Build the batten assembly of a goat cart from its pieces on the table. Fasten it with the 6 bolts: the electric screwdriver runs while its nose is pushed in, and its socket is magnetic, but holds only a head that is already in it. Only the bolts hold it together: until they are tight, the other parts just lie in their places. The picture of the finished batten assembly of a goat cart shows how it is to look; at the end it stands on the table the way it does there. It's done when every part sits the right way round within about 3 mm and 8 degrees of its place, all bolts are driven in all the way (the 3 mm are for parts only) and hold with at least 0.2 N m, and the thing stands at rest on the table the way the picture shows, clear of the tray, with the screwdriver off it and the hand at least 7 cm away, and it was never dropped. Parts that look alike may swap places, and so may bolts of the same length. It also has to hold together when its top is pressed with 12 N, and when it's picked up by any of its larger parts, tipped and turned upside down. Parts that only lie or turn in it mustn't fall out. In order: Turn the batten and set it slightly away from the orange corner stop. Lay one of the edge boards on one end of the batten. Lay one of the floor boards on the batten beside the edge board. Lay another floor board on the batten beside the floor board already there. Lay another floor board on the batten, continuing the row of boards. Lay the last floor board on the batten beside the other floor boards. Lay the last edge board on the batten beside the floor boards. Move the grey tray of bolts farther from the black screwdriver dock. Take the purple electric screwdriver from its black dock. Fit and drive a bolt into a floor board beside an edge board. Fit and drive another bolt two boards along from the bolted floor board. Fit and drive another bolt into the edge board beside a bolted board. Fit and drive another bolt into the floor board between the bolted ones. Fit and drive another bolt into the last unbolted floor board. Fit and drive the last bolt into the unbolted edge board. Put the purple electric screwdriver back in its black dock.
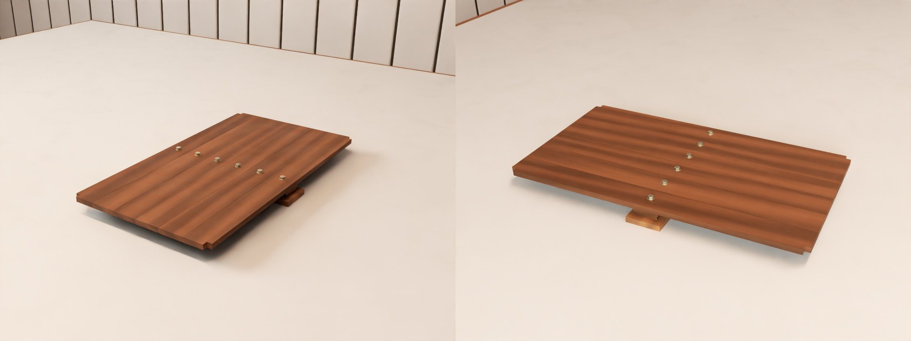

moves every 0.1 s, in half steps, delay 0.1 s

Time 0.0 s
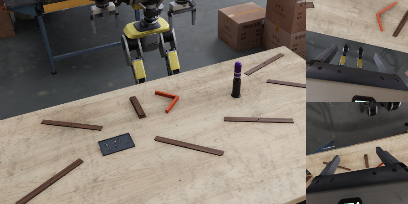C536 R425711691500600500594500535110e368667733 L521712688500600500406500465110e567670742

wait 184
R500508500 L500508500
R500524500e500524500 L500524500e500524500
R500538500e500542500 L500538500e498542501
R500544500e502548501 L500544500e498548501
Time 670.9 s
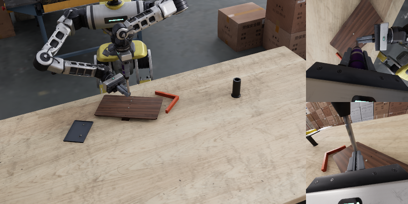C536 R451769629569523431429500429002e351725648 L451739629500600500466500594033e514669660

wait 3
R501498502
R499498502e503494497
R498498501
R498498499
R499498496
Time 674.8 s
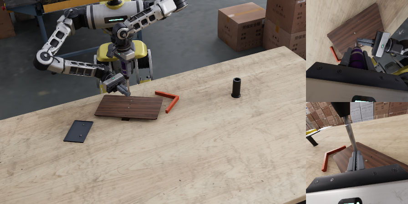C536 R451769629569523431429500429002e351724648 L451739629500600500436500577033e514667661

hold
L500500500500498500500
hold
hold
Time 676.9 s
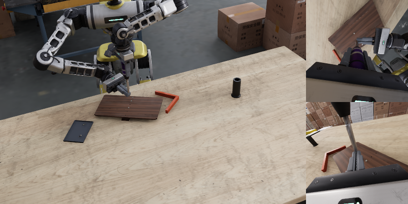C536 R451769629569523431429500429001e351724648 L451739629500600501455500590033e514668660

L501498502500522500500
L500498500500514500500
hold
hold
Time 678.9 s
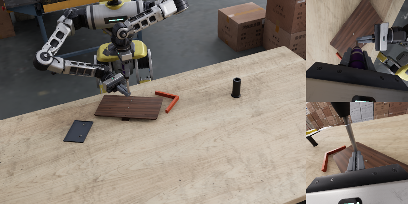C536 R451769629569523431429500429002e351724648 L451739629500600500466500594033e515669660

L500498500502506499500
L500498500502512499500
L500498500499518498500
L501498502499522498500
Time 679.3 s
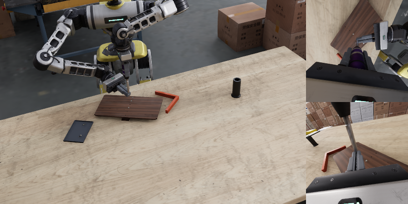C536 R451769629569523431429500429002e351724648 L451739629500600500474500596033e515670660

L502498499500524500500
L502498499500524500500
L500498500500522500500
L500498500499518498500e498496501
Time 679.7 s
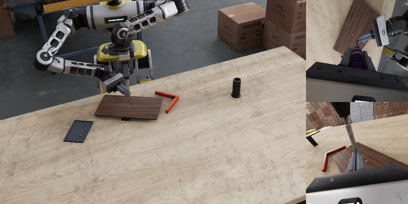C536 R451769629569523431429500429001e351724648 L451739629500600500491500600033e516671659

L500498500501512498500
L500500500
L501500502500502500500
hold
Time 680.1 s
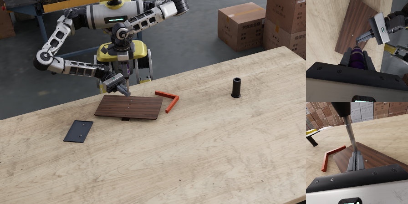C536 R451769629569523431429500429001e351724648 L451739629500600500497500600033e515671659

hold
hold
R500500500
hold
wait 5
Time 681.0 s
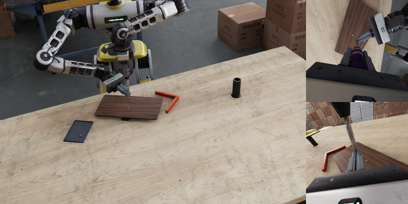C536 R451769629569523431429500429001e351724648 L451739629500600500497500600033e515671659

hold
hold
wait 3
R500500500500500500521
hold
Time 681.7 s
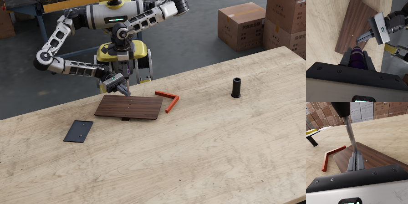C536 R451769629569523431429500429004e351724648 L451739629500600500497500600033e515671659

hold
hold
L500500500
R500510500505500505500 L500512500
R500526500514500513500 L498528501
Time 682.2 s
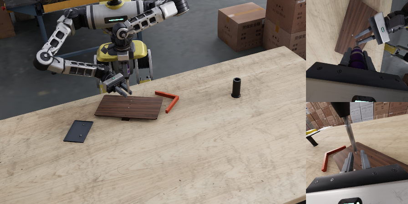C536 R451769629569524431429500429022e352724648 L451740629500600500497500600033e515672659

R500538500520500521500 L498540499
R500546500526500526500 L498544499
R500540500522500521500 L500536500
R498526501514500513500 L500524500e495504497
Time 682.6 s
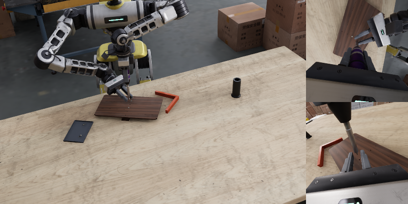C536 R451778629563545437429500429022e355720645 L451749629500600501497500600033e515676656

R499516502506500507500 L498512501
R498510501 L498508501
R500508500 L500506500
R500508500
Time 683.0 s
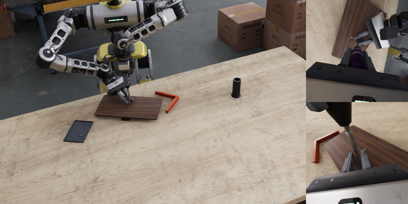C536 R451781629561550439429500429022e356720645 L450752629500600500497500600033e514676656

hold
hold
hold
hold
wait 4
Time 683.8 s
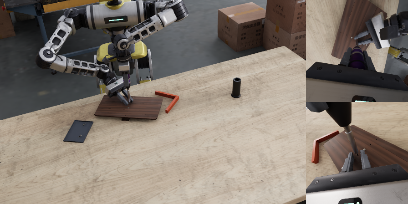C536 R451781629562549439429500429022e356720645 L450752629500600500497500600033e514676656

hold
hold
hold
hold
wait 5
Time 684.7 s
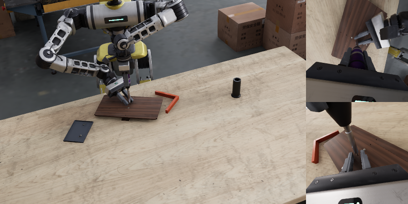C536 R451781629562549439429500429022e356720645 L450752629500600500497500600033e514676656

hold
hold
hold
hold
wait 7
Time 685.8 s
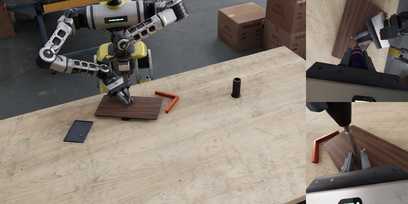C536 R451781629562549439429500429022e356720645 L450752629500600500497500600033e514676656

hold
hold
hold
hold
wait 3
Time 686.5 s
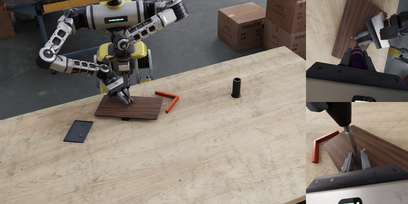C536 R451781629562549439429500429022e356720645 L450752629500600500497500600033e514676656

hold
hold
hold
hold
L500502500
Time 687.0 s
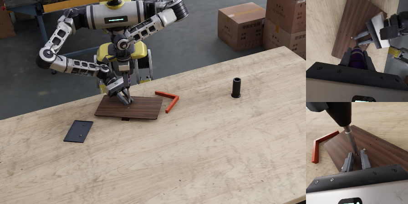C536 R451781629562549439429500429022e356720645 L450752629500600500497500600033e514676656

L502506499
L502508499
L502508499
L500506500
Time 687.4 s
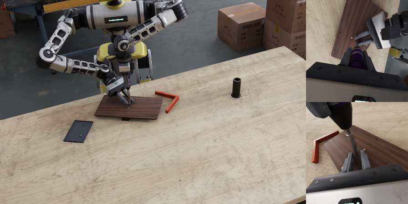C536 R451781629562549439429500429022e356720645 L451754629500600500497500600033e514677656

hold
L499502498
hold
L502502499
hold
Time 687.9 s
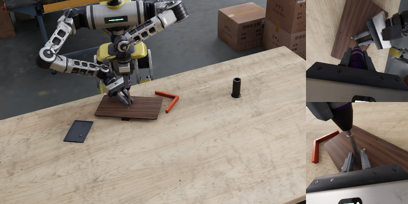C536 R451781629562549438429500429022e356720645 L451754629500600501497499600033e514677656

L501502502
hold
L498502501
hold
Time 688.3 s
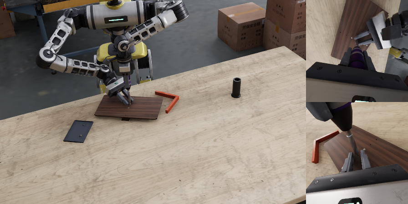C536 R451781629562549438429500429022e356720645 L451754629500600500497500600033e514677656

L498502499
hold
L501502498
hold
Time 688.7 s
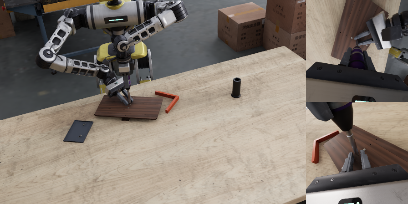C536 R451781629562549438429500429022e356720645 L451754629501600500497500600033e514677656

L504502499
L502502501
hold
L501502502
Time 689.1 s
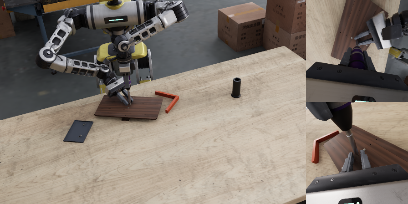C536 R451781629562549438429500429022e356720645 L451754629500600500497500600033e514678656

hold
L500502500
L499502498
hold
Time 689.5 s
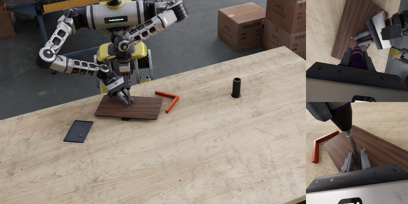C536 R451781629562549438429500429022e356720645 L451754629500600500497500600033e514678656

L500504500
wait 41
L500502500
L500500500
L500498500
L500498500
